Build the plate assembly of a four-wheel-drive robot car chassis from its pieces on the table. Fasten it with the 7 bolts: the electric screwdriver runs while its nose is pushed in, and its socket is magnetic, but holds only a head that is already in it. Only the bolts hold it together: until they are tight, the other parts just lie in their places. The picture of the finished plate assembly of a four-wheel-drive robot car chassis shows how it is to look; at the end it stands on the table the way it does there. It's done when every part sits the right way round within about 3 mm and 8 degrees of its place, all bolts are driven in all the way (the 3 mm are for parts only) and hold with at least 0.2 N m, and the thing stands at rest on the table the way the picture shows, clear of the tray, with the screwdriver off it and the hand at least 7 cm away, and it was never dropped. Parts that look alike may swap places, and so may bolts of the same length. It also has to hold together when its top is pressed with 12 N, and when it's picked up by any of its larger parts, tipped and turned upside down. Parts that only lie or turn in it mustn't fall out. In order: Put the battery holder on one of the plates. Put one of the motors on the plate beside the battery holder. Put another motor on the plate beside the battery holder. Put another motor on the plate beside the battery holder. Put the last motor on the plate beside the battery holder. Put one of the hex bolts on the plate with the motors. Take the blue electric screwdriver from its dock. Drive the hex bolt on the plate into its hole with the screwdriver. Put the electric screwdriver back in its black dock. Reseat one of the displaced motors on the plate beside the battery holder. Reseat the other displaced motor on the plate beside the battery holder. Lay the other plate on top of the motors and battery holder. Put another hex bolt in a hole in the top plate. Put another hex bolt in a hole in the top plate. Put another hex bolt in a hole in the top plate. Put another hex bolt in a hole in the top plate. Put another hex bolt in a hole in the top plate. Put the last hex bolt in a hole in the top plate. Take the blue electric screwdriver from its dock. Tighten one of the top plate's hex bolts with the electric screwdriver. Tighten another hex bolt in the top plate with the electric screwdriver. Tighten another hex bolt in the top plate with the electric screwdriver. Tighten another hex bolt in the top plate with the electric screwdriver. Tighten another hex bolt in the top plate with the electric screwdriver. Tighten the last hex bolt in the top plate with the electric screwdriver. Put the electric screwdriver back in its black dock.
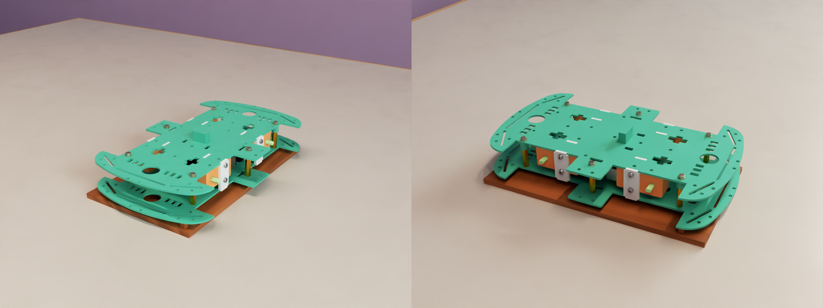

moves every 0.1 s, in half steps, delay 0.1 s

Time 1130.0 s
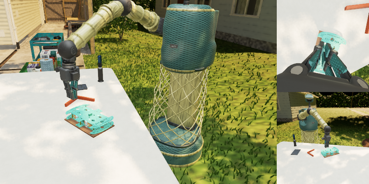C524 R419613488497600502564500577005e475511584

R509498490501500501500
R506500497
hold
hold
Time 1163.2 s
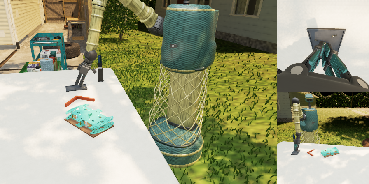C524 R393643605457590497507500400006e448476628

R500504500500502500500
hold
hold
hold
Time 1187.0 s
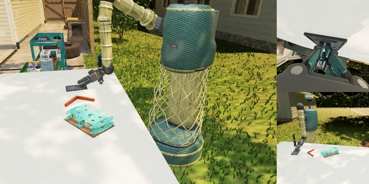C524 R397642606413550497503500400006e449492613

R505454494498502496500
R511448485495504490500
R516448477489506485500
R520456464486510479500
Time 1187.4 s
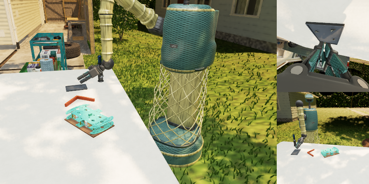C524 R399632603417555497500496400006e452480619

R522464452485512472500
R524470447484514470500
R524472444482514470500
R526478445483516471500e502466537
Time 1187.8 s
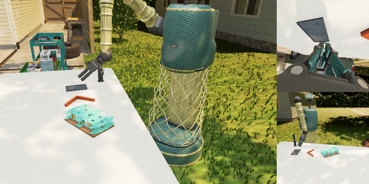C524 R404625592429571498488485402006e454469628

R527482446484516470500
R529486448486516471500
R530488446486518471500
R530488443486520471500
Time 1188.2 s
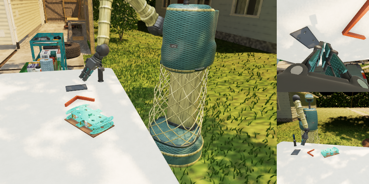C524 R410622581446584497472479406006e455465633

R527490441487520472500
R527492441489522474500
R528494439489522474500
R530496441489524474500
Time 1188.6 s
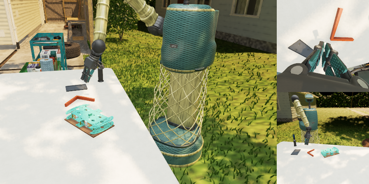C524 R416620567463593497453478415006e450467637

R533498443490524475500
R533500440492526476500
R531502433492528476500
R532504429493530478500
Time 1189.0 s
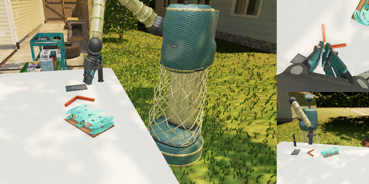C524 R423620554479598496434483427006e442476639

R535506432493530480500
R538506429494530483500e500534462
R536504425495532485500
R539506419497532486500
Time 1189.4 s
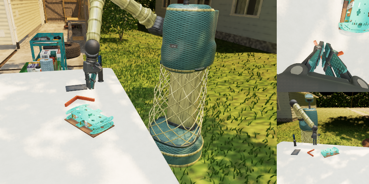C524 R430621539491600496417491445006e441484631

R541512416497534489500
R543514417497534492500e531530433
R543512417497534492500
R542510419498534493500
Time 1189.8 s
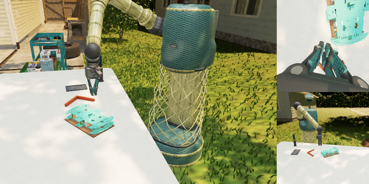C524 R439623521498600496405497468006e446491618

R538514426500532494500
R530522441498526496500
R523526454499520499500e528526458
R513524474499512499500
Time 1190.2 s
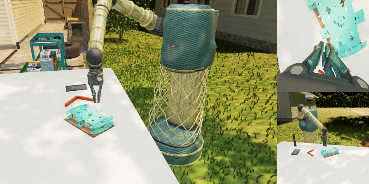C524 R445627508501600496401500486006e450497609

R508518488
R501510499
R500502500499500501500
hold
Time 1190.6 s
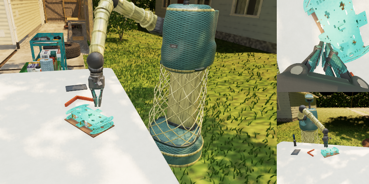C524 R446630505501600495401500490006e453500604

hold
hold
hold
hold
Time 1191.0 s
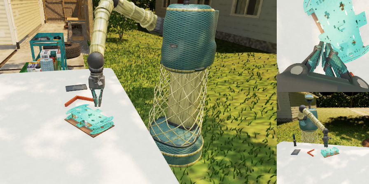C524 R446630505500600495401500490006e453500604

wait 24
R501502499
R503506494
R502512489
R502514489
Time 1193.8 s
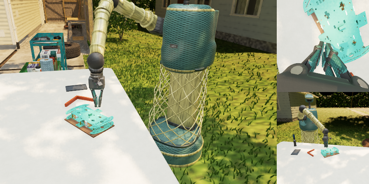C524 R446631505500600495401500490006e453501604

R502514491
R503510494
hold
R501502499
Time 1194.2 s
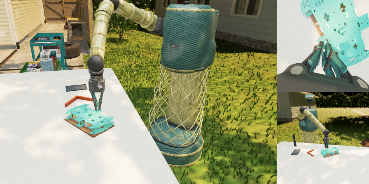C524 R447634503500600495401500490006e453504602

R500502500500502500500
hold
hold
R500500500
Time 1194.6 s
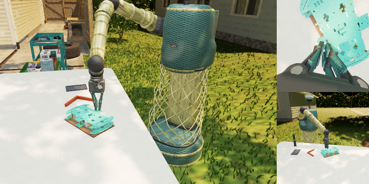C524 R447634503500600495400500491006e453504602

hold
R501500499
hold
hold
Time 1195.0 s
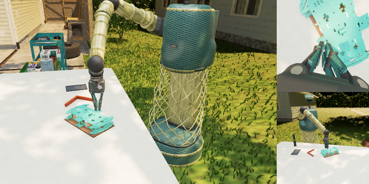C524 R447634503500600495400500491006e454505602

hold
R500500500
hold
R500502503
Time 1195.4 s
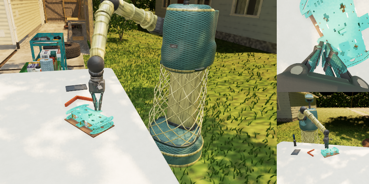C524 R447634503500600495400500491006e454505602

hold
hold
hold
hold
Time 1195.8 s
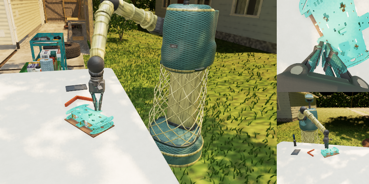C524 R447635503500600495400500491006e453505602

hold
R500498500500500500514
R500498500500500500505
hold
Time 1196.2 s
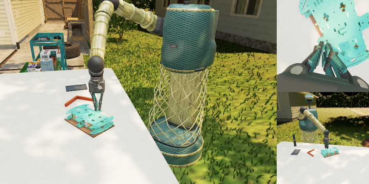C524 R447635503500600495400500491015e453505602

hold
hold
hold
hold
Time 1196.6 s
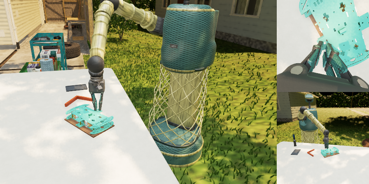C524 R446635503500600495400500491011e453505602

hold
hold
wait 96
R500498500
R500494500500498500500
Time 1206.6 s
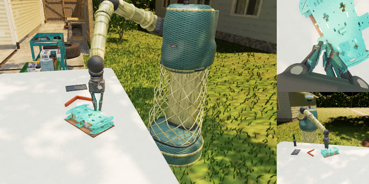C524 R446635503500600495400500491011e453505602

R497486506499496501503
R494480516499490501503
R487474529497482503496e487470526
R481476542497474503500
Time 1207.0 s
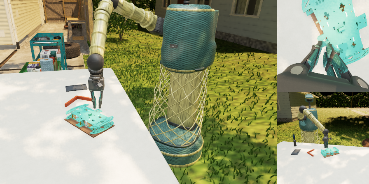C524 R445631506499600494401498483014e452500605

R477476549496468504500
R478480553496464504500
R477482555497462506500
R477484558497462506500
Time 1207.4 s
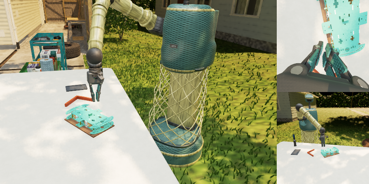C524 R440626517498600491409494458010e445494617

R477486558497464506500e471474555
R477488558497464506500
R477488555496464507500
R477490555496464507500
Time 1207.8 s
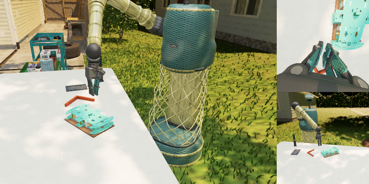C524 R435624530496599487424488436010e438489629

R476492553498464509500
R474496555499462507500
R476496553499462507500e476492556
R477496555498464509500
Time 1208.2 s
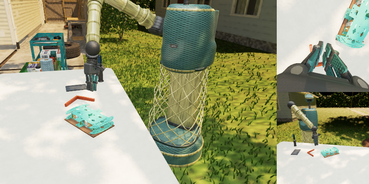C524 R430622541494598483446483417010e432487642

R479494556499466510500
R477492555499464510500
R476494556499464510500
R472496558499464510500
